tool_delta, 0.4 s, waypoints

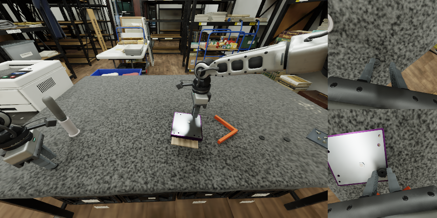R 146 350 395, 0 100 0, 8 0 100, 22. L -413 404 194, 12 99 0, 57 -7 -82, 36. Base. Camera 454, 0 64 77, 100 0 0

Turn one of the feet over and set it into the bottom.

R500500500500501500478 L472487506508488506500 B500500500
